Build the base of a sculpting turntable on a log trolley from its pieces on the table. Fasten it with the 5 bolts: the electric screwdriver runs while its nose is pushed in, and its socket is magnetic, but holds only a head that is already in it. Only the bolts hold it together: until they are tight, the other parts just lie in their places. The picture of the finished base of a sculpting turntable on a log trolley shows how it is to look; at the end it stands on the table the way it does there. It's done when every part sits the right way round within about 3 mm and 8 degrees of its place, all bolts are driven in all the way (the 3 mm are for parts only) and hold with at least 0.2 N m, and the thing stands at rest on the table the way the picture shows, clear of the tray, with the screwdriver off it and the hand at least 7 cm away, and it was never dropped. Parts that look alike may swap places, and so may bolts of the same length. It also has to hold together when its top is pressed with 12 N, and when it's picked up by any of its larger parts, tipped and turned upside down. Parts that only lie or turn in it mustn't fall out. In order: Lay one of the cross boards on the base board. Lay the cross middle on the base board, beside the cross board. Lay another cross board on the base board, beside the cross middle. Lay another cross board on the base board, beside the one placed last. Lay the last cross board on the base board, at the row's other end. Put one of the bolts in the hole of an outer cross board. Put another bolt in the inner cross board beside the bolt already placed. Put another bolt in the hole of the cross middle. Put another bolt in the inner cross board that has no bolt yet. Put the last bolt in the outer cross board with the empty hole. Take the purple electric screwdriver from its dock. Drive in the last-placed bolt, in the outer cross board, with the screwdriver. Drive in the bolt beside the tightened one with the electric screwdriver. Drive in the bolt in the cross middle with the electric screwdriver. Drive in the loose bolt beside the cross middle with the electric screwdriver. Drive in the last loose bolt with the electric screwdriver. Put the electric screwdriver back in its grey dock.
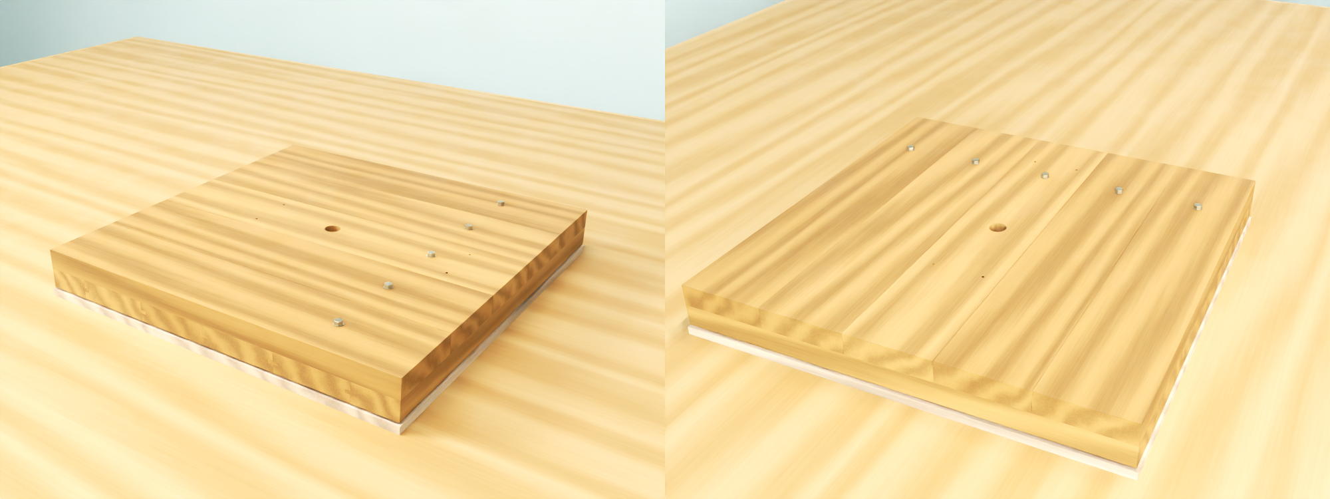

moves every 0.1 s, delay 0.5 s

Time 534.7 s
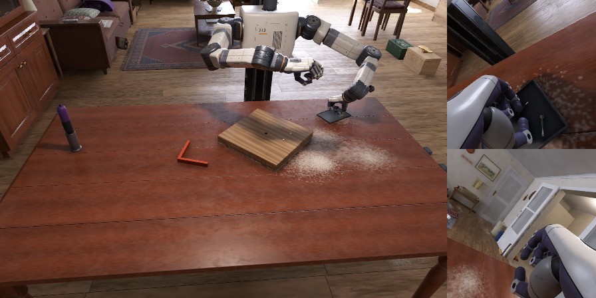C539 R586634514562578490577437487004t518533606i518561608m507544574r490540566l479539560e490636580 L647716589500600501538500408003t517466607i518441607m506457574r490460566l479461560e689660634

L501503499t500499500i499498503
L500503500t500497499i500502500m500500499r500500499
L500503500t501495498i501504498m500500497r500500497l500500497
L500502500t501494497i501505497m500500497
Lt501495498i501504499m500500497r500500497
L500500500i500503499m500500497r500500497l501499498
L500500500t500498500m500500497r500500497l501499498
Lt499503502i499497502m500500502r500500504l500500502
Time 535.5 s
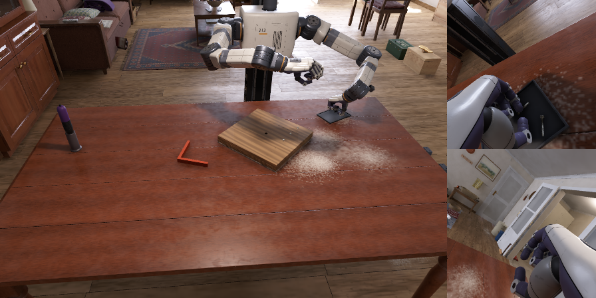C539 R586635514562578490577437487004t518533606i518561608m507544574r490540566l479539560e490636580 L647716589500600501538500408002t517465606i518441608m506457574r490460566l479461560e689660634

L500501500t499499502i500502502m500500505l500501504
Lt499498502
Lt500496501i500503501
Lt500498499i500501500
Lt501495497i501503498m500500498r500500498l500500498
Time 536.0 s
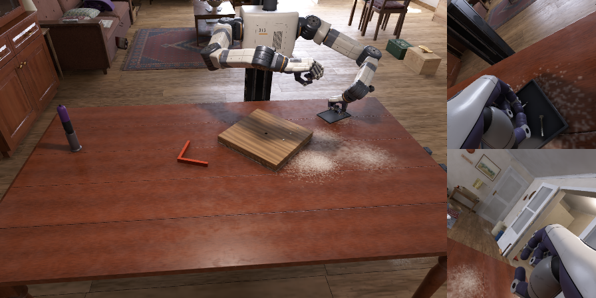C539 R586635514562578490577437487004t518533606i518561608m507544574r490540566l479539560e490636580 L647716589500600500538500408000t518459604i519447605m506457569r490460561l479460555e690660634

L500501500t501493496i501505497m500500497r500500497
Lm500500497l500500497
L500500500m500500497r500500497
Lm500500497r500500497l501499498
Lm500500497r500500497l501499498
Lm500500497r500500497l500499498
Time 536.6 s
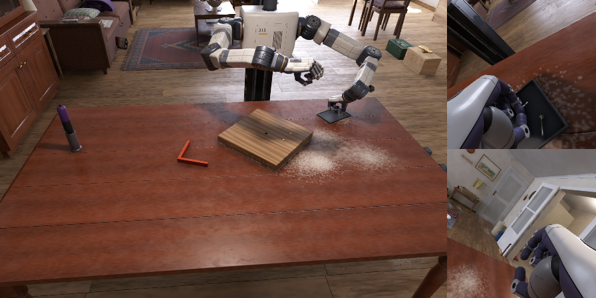C539 R586635514562578490577437487004t518533606i518561608m507544574r490540566l479539560e490636580 L647716589500600500538500408000t517459606i519448607m507457572r490460564l479461558e690660634

Lm500500497l500500498
Lm500500497r499499497l500500498
Ll500499498
Lm500499498e493524505
Lr500499499l500499499
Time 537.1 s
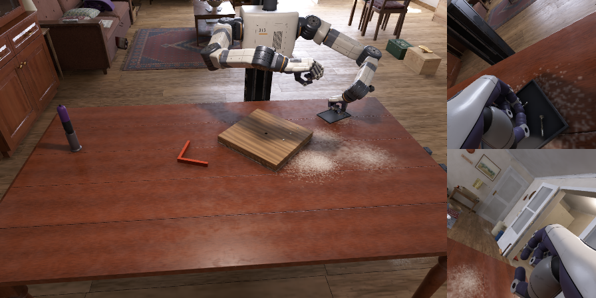C539 R586635514562578490577437487004t518533606i518561608m507544574r490540566l479539560e490636580 L647716589500600500538500408000t517458606i519448607m507457567r491460560l479460554e690660634

Lm500499499r500498499
hold
hold
hold
hold
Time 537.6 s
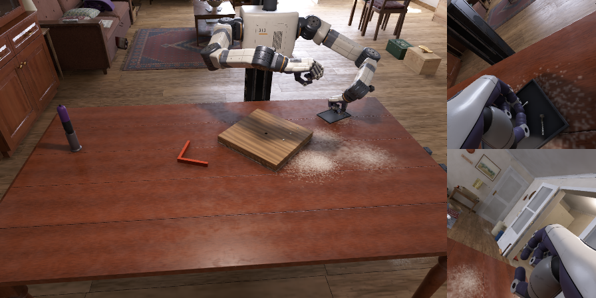C539 R586635514562578490577437487004t518533606i518561608m507544574r490540566l479539560e490636580 L647716589500600500538500408000t517458606i519448607m507456563r490459557l479459552e689662635

hold
hold
hold
hold
hold
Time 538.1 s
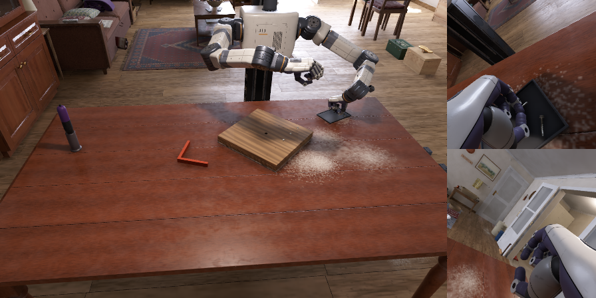C539 R586635514562578490577437487004t518533606i518561608m507544574r490540566l479539560e490636580 L647716589500600500538500408000t517458606i519448607m507455563r490457556l478458551e688666635

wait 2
Lt501495497
Lt501500498i500500499m500501504r500500503l500500502
Lt500506500i499495500m500502508r500503505l501503504
Lt500508501i499492501m500501506r500502508l501502507
Lt500506501i499494501
Li499496501m499500502r500500504l500500503
Lr500500502l500500502
Lm500500502
L500499500m500500502
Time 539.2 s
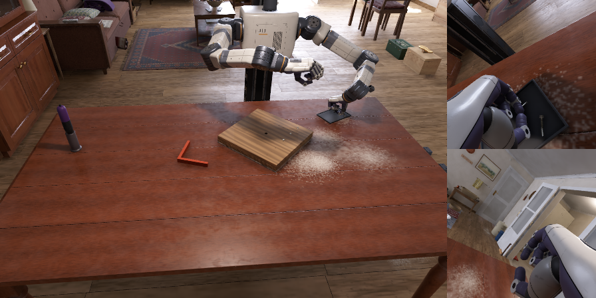C539 R586635514562578490577437487004t518533606i518561608m507544574r490540566l479539560e490636580 L647716589500600500538500408000t517461606i519445607m507457569r490459560l479460554e688666635

L500494499m500500502
L498490499m500499502e503492497
L495488498
L493488497i500501500e501490494
L491489496
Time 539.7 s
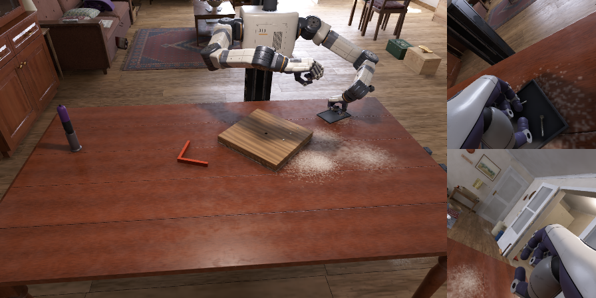C539 R586635514562578490577437487004t518533606i518561608m507544574r490540566l479539560e490636580 L647716589500600500538500408003t517466606i518440608m506457572r490459566l479461560e688666635

L492493496e499493493
L495497498
hold
L500500500500499500500
hold
